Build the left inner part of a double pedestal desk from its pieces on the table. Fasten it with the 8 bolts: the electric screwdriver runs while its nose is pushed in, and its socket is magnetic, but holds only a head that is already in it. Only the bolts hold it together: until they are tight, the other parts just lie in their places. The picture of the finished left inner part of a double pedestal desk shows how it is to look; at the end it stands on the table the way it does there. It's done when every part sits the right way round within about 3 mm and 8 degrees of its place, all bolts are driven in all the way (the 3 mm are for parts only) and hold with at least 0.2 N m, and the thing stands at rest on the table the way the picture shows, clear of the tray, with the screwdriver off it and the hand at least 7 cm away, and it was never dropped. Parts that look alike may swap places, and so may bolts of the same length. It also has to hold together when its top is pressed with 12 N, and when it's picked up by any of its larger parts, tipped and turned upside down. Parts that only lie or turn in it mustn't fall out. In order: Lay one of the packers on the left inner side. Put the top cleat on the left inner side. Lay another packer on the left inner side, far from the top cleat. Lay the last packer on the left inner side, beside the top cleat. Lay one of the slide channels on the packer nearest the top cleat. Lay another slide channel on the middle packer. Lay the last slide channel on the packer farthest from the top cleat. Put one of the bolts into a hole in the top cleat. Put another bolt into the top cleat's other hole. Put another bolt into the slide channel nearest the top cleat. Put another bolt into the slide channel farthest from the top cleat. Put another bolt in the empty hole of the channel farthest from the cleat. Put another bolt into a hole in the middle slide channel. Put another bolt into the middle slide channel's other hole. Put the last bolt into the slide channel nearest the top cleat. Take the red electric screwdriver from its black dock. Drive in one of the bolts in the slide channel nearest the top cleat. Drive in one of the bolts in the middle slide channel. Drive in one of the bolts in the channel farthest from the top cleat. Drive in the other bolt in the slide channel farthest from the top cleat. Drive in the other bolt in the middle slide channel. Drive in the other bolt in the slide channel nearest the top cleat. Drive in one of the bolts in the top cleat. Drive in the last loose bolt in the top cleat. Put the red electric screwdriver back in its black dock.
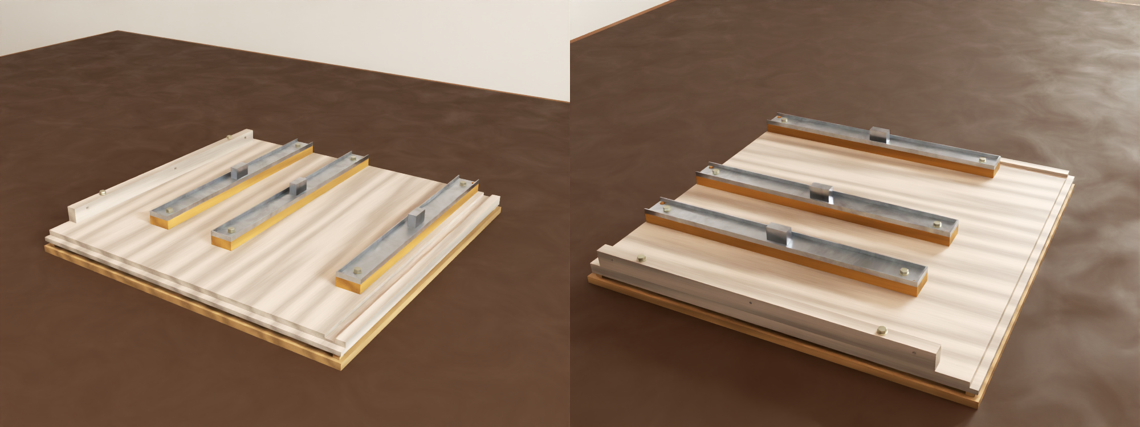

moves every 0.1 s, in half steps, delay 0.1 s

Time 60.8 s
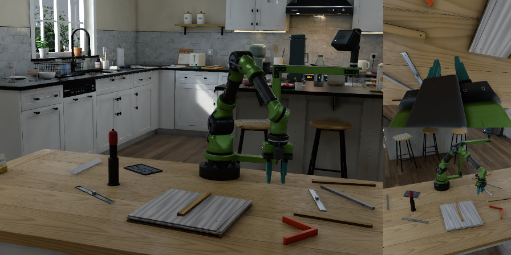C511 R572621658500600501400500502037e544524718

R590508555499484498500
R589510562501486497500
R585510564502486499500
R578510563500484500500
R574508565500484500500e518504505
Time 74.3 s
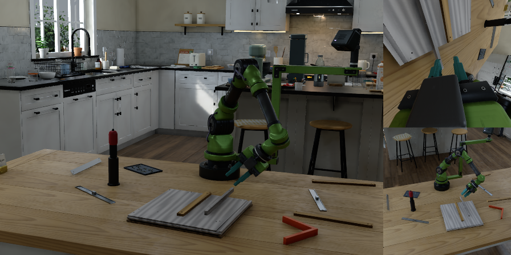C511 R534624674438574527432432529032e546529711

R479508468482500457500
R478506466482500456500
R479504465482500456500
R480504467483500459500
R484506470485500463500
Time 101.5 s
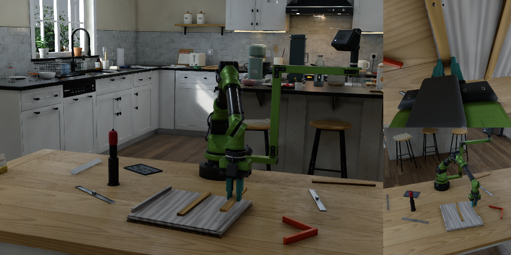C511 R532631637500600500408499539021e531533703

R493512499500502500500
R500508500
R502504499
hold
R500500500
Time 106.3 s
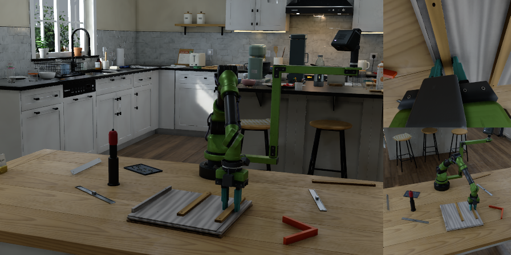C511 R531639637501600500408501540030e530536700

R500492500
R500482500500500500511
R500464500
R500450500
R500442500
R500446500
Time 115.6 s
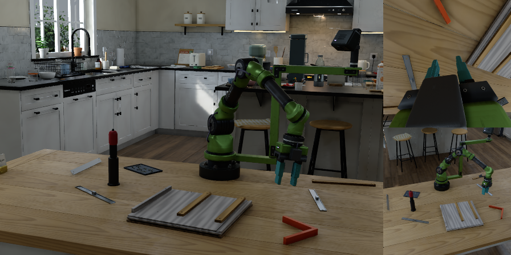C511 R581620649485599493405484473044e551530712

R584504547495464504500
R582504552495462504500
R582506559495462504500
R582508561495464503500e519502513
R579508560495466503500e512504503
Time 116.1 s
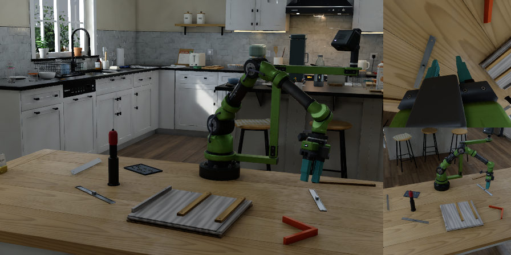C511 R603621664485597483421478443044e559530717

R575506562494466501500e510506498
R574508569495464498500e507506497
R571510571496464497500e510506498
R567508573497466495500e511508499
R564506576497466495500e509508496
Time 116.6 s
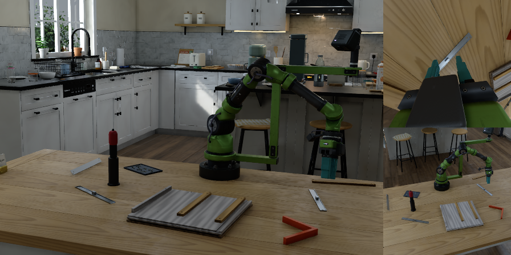C511 R623623682493597475444476421044e562531717

R559510583498468492500
R555512589500468491500e511506499
R550510594504468489500e506508495
R544512594506470489500e506510489
R541514598508472485500
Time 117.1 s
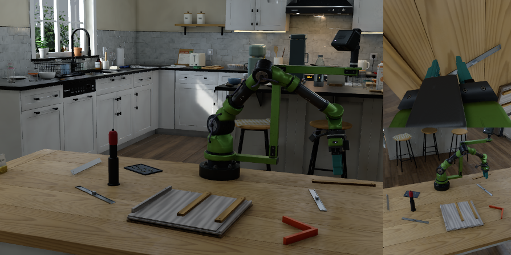C511 R638626707509597476469480407044e565534716

R538516597515476484500e510512493
R532518589518482487500
R526520574517486490500
R522522556516490492500
R515520537513494494500
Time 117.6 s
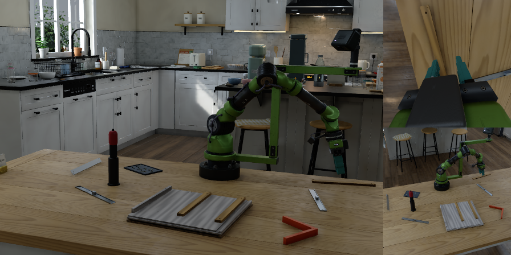C511 R646631727522597491482495402044e567536715

R508514518507498497500
R503510505
hold
hold
R500500500
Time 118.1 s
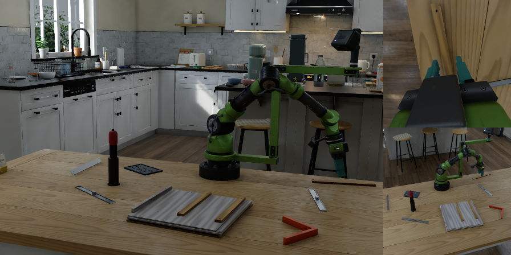C511 R647634731524597496484500401044e569539713

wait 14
R500500500500500500492
R504510500
R513528500
R520534500501498497500
R521528501
R516518501
R507512501
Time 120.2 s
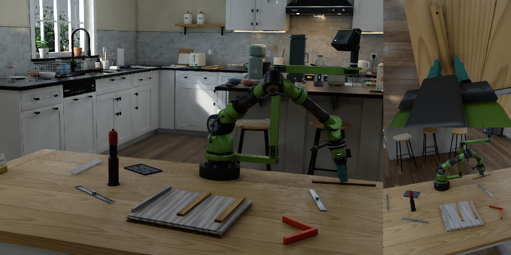C511 R651641731525597497485501401036e575544713

R500508500
R500506500500500500464
hold
hold
hold
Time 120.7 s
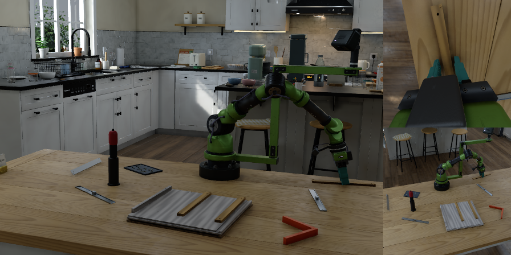C511 R652642731525597497485500401036e575545713

hold
hold
hold
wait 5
Re505478531
hold
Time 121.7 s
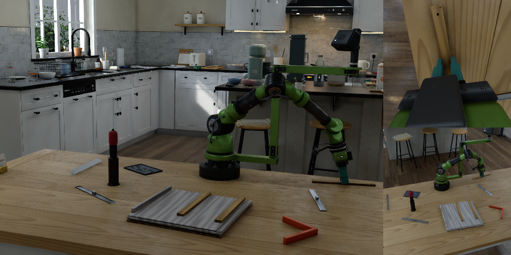C511 R652642731525597497485501401021e575545713

R500498500
R499492498
R498480496e488494492
R495468489500502500500
R487462477500506500500
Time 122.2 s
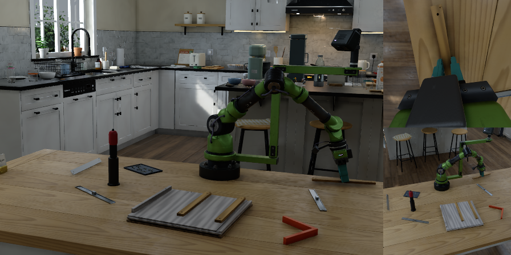C511 R652639730525597496484500401021e575541716

R476458463500510500500
R466458450500514500500
R455460437500518500500
R445464429500520500500
R438474423500522500500
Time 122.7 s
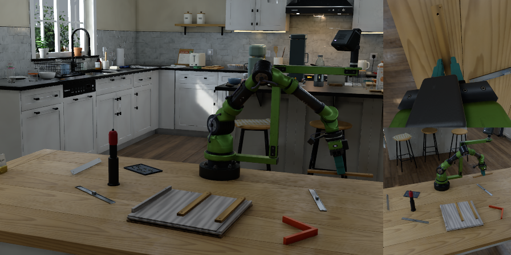C511 R642628717525597493472501404021e563534715

R434486420501524502500e442480489
R431492424501526502500
R428492430500526500500
R425492433498526501500
R422494433499526503500
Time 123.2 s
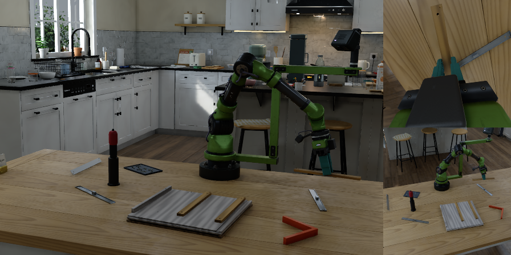C511 R621624695523597487448501414021e544526715

R420496433501526502500
R418496437500526500500
R415498440500528500500e454488510
R415498445500528500500
R417498455500528500500
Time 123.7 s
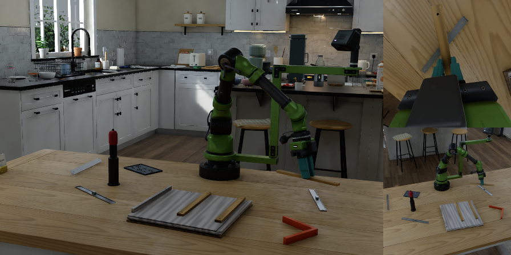C511 R601623680519597483430501429021e534523717

R417498459499528503500
R414502456499530503500
R409506456500530500500
R407504457500530500500
R404502461500530500500
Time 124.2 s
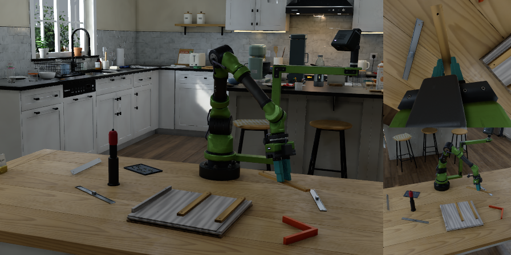C511 R574624667513597478411501453021e524520723

R403502466500530500500
R401502471501530502500
R401502473501530502500
R400504474500530500500e470500507
R397502473498528501500
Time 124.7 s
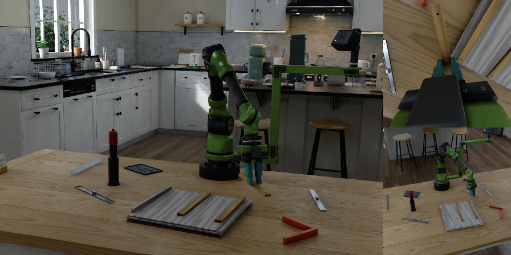C511 R547624659506597475402501481021e517519726

R398502475499530503500
R399504478501530502500
R399504483500530500500
R397502486500530500500
R396502489500530500500
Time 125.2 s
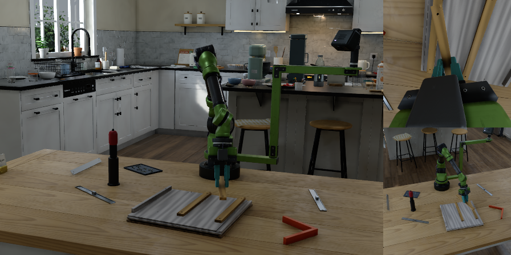C511 R519625653498597475400501509021e510520727

R397504497500528500500
R400506503499526503500
R403508505499526503500
R410512506500524500500e467512500
R429516509500520500500
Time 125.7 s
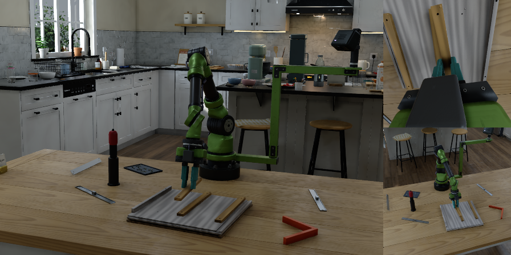C511 R492627654492597476406501533021e502522728

R451518508500514500500
R474520506500508500500
R488518503
R498512501
R503506501
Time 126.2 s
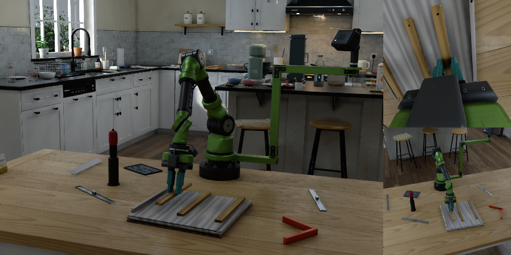C511 R485632655490597476408501540021e499524726

hold
hold
R500500500
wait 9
R500504500
R501512497
R501516497
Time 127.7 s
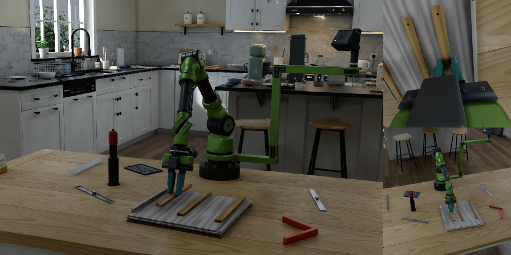C511 R485634655490597477408501540021e499525725

R499514498
R502512499
R502510499
R500506500
R498504501
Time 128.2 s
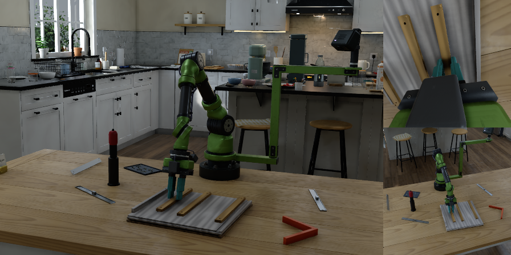C511 R485637655490597476408501540021e498526723

R500504500
R500504500
R500504500
R500504500
R500504500
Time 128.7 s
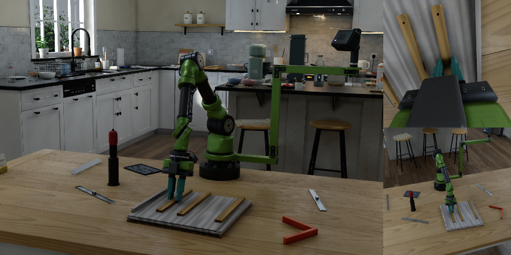C511 R485637655490597477408500540021e498526723

hold
hold
hold
R500502500
hold
hold
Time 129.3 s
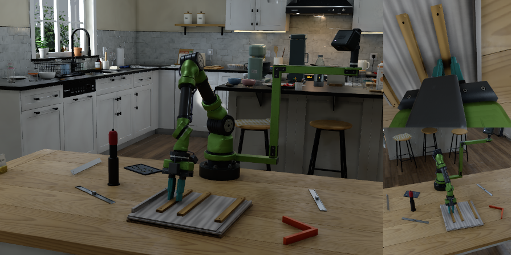C511 R485638655490597476408500540021e498526723

hold
R500504500
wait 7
Re509500491
hold
hold
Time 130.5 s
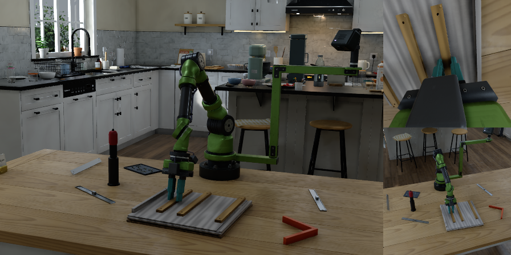C511 R485638655490597476408501540021e500526722

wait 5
R500502500
R500500500501502502515
R500500500501502502509
R498500501500500500500
hold
hold
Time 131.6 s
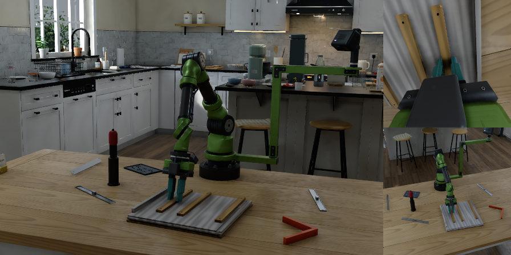C511 R485638655490597476408500540035e500526722

hold
R500498500
R500492500
R500484500500500500511
R500466500
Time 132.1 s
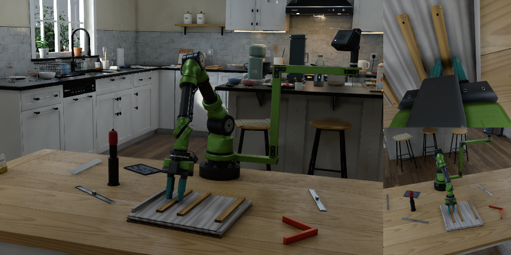C511 R485636655490597476408500540030e500525723

R500450500
R500444500
R500446500
R500462500
R500478500
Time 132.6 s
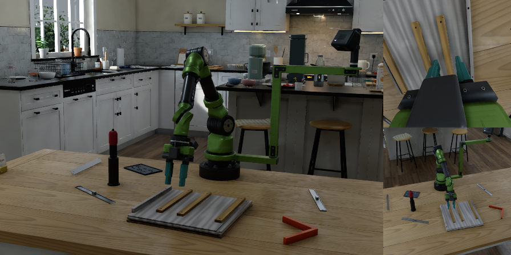C511 R485623655490597476408500540041e504521730

hold
hold
hold
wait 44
R500496500
R498494501500502500500
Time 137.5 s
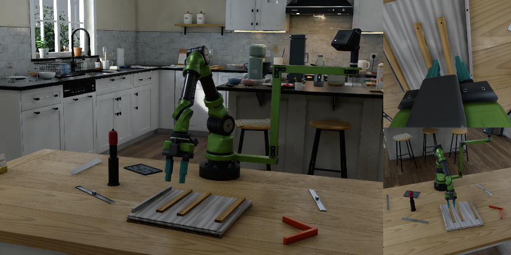C511 R485622655490597476408500540041e504521730

R492490502501508497489
R480490505501514497500
R467490511501522497500
R459490517500530496500
R451492523501540493500
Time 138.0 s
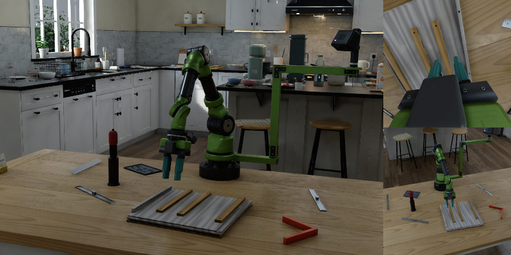C511 R481619656489597478413501549030e504520731

R443496524501546493500
R439500526501550493500
R436504528501550493500
R433508527501550493500
R433510527503550492500
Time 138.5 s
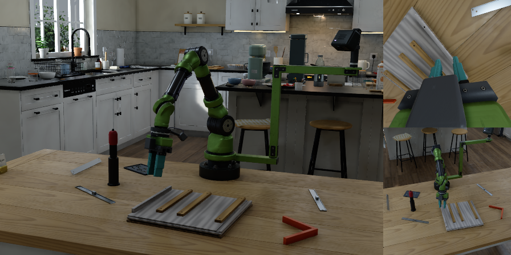C511 R464619664487598485446506584030e501522731

R434510529503550492500
R434512529501550493500
R436514528501550493500
R436512528501550493500
R436510528501550493500
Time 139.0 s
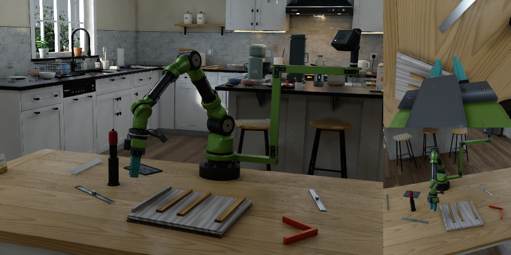C511 R448622671489599492487507599030e495525729

R436508528501550493500e464524495
R436510528501550493500
R436516528501550493500
R438520527501550493500
R438520527501550493500
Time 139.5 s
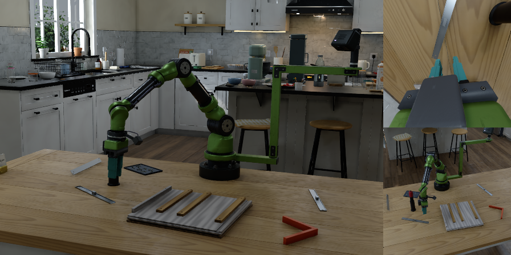C511 R428625679495600498539504592030e483535726

R443522524501546493500
R452524520499540494500
R461522516500532496500
R467520511501524497500
R479516507502516499500
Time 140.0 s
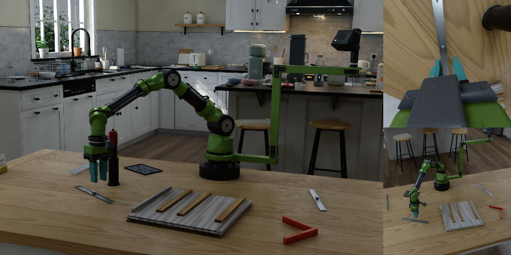C511 R416631684500600499569500572030e476543724

R491512504
hold
R498502501
hold
hold
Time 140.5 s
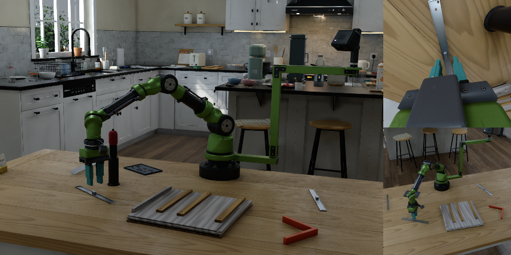C511 R413634685500600500574500567030e474546723

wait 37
R500502500500500500490
R499516498
R498532496499502498500
R498534496
R499526498
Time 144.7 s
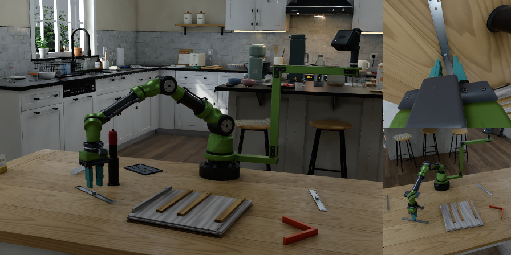C511 R413638685501600500575499566023e472549722

R499518498
R500512500
R500508500
R500504500501500502480
hold
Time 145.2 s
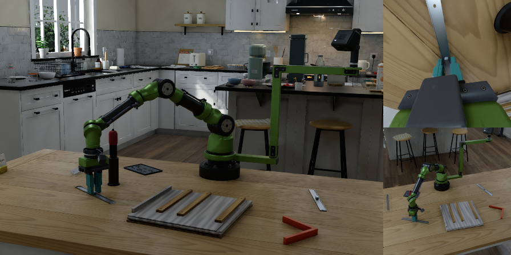C511 R412642685501600500575499566013e472550721

hold
hold
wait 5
Re509502482
hold
hold
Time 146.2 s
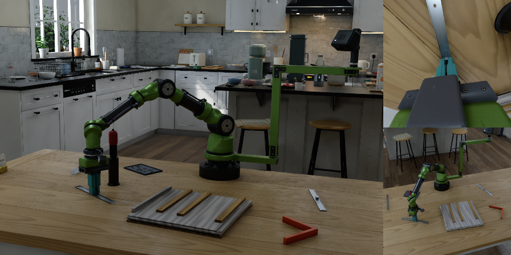C511 R412642685501600500575500566007e473550719

R500494500
R502486499
R507474497500496500500
R512462492499490498500
R524450489499480498500
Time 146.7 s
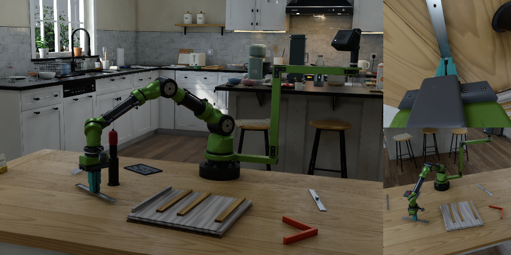C511 R413638684500600500573500568007e475547720

R535444486500470500500
R549452482500462500500
R556462478500456500500
R562472476500450500500
R564480477502448499500
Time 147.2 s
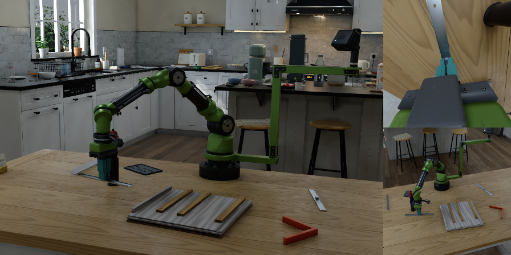C511 R424626680500600499551500586007e482538722

R567490478502448499500
R569496477500450500500
R570496474500450500500
R570496470499448498500
R568498471501448497500
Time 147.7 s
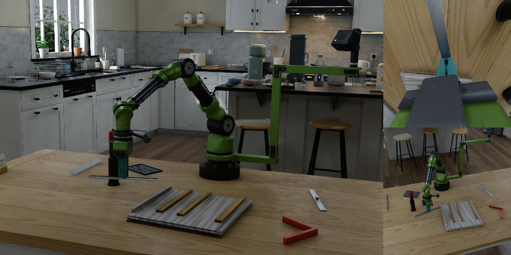C511 R444623672500600500498500600007e492530723

R565500474502450499500
R566500476500450500500
R569502477500450500500
R568504475500450500500
R567506473499448498500
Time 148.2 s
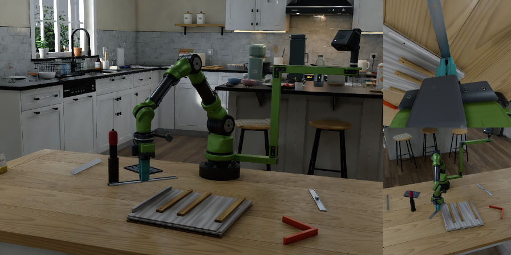C511 R461623666501600501456500590007e497527723

R565506474499448498500
R563504475500450500500
R562504478500454500500
R558508482500458500500
R546512485500466500500
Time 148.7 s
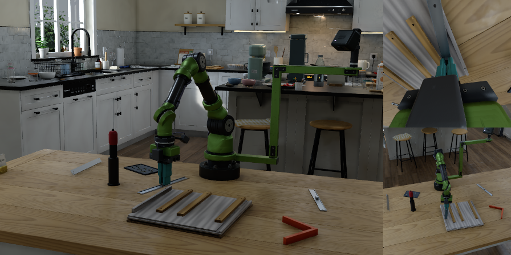C511 R479625659501600501419500559007e501526721

R533514489500474500500e497506493
R519516493500484500500
R508516498
R502512499500498500500
R498508501
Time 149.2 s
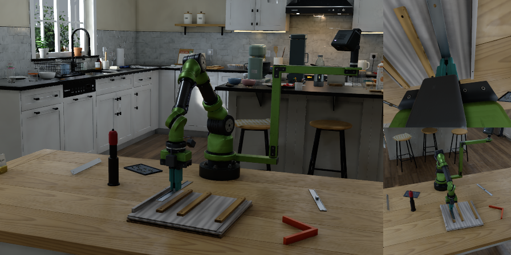C511 R486629657501600501409500541007e500528719

hold
hold
hold
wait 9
R499506498
R499512498
